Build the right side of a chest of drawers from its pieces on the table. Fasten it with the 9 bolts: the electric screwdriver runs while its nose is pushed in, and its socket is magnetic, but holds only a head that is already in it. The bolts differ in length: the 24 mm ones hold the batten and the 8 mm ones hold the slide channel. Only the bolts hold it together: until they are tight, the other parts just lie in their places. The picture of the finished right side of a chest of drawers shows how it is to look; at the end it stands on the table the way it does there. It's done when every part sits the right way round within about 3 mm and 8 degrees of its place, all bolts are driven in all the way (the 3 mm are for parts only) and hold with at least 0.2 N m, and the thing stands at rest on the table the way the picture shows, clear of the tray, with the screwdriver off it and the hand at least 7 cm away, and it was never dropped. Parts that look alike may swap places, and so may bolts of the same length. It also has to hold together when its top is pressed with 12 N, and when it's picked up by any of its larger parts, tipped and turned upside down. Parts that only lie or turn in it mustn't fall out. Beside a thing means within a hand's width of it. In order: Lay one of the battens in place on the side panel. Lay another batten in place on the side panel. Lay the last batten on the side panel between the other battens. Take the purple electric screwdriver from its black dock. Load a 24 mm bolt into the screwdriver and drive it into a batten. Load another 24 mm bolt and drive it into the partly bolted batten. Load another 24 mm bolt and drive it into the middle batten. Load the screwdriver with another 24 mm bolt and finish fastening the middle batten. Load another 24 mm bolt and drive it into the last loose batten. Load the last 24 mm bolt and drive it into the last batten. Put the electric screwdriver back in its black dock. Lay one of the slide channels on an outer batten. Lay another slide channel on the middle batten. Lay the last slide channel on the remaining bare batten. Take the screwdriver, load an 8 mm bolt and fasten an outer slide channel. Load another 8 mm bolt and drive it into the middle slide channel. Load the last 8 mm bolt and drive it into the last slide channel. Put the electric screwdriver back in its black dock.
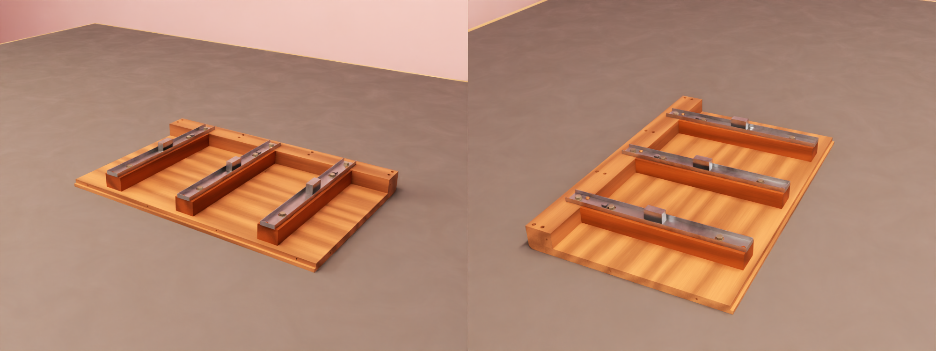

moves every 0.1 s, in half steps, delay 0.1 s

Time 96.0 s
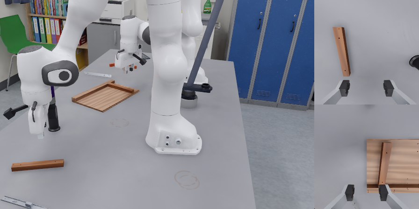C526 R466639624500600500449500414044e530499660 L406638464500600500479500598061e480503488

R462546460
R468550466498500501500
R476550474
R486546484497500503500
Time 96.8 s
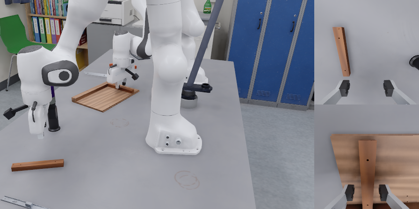C526 R457656614499600498449498414044e506511652 L406638464500600500479500598061e480503488

R498512501
R498506499
hold
hold
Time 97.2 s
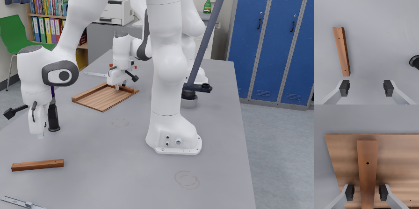C526 R457658614499600498449498414044e504513651 L406639464500600500479500598061e480503488

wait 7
R500500500500500500460
R500500500500500500460
R500500500500500500460
hold
R500500500500500500472
hold
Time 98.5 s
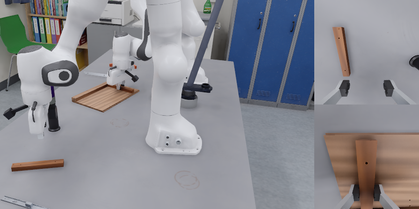C526 R457658614499600498449498414022e504513651 L406639464500600500479500598061e480503488

R500496500
R499490502
R499478502
R498466499
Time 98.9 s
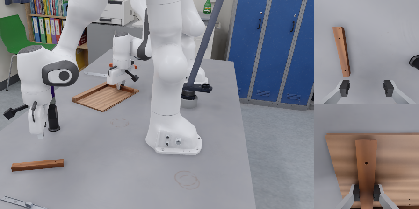C526 R457657615499600498449498414021e504512651 L406639464500600500479500598061e480503488

R499458498500494500500
R498454499500486500500
R498458499500474500500
R498466499500464500500
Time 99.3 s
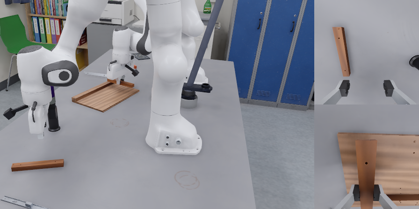C526 R457649615498600498453497412021e511507655 L406639464500600500479500598061e480503488

R500478500502454499500
R500488500502444501500
R500494500500438500500
R502498501500438500500
